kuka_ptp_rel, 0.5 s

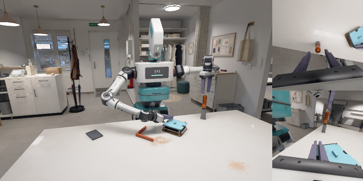R joints 52 38 -86 95 141 -48 82, 323 55 69, -33 90 -27, 94 34 0, 8. L joints 123 92 -97 133 -73 109 -116, 273 372 239, 0 0 -100, 34 -94 0, 64. Torso joints 326. Base. Camera 1289 -387 535, -96 17 -24, 18 98 -2

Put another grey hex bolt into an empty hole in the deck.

R: PTP_REL {A1 -0.42, A2 -0.18, A3 0.00, A4 -0.35, A5 -0.10, A6 -0.01, A7 -0.39}
R: GRIP(0.3)
